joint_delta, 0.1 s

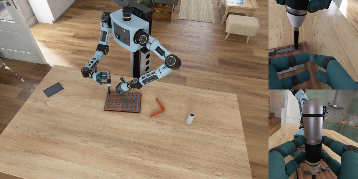R joints 24 -9 -23 65 94 -86 -12, 406 151 160, -35 93 5, 92 33 22, 26, tips 19 -21 130, 19 21 131, -19 21 131, -19 -21 130. L joints 37 89 -83 123 146 -16 -7, 362 199 66, 35 -74 -58, -90 -43 0, 0, tips 1 0 132, 19 -13 105, -19 -13 106, -19 13 106. Torso joints 679. Base. Camera 895 972 1166, -44 -46 -77, -72 69 -1

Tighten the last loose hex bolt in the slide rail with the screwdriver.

R464511505528514481414485t500518494i499468484m499467483r499530485 L500500500500499501500500t500500500i500500500m500500500r500500500 B500500500
